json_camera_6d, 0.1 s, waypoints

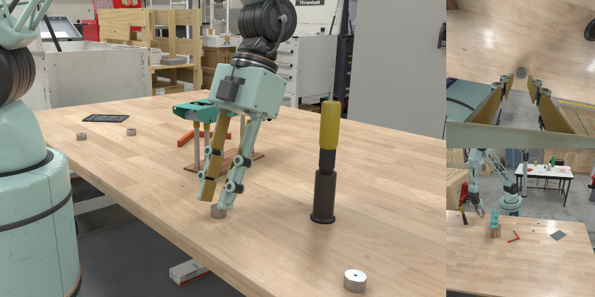R -11 84 816, -28 96 2, 70 21 -69, 43. Base. Camera 371, 0 -96 -30
{"arm": {"position": [-0.011, 0.084, 0.816], "rotation": [0.662, 0.178, 0.728, 0.696, 0.213, -0.685], "gripper": 0.043}, "base": [0.000, 0.000, 0.000]}

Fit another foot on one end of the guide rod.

{"arm": {"position": [-0.011, 0.092, 0.819], "rotation": [0.663, 0.174, 0.728, 0.697, 0.212, -0.685], "gripper": 0.043}, "base": [0.000, 0.000, 0.000]}
